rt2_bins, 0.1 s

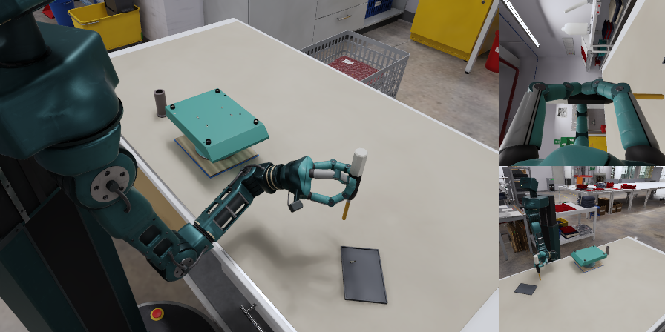R 466 324 213, 99 17 1, -8 49 -87, 16, tips 0 -9 144, 6 4 144, -29 17 153. Base. Camera 450 -329 813, -25 70 -67, 94 33 1

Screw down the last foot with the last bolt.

0 137 116 124 127 129 119 252 128 128 128 128 128 128 128 128 128 128 128 128
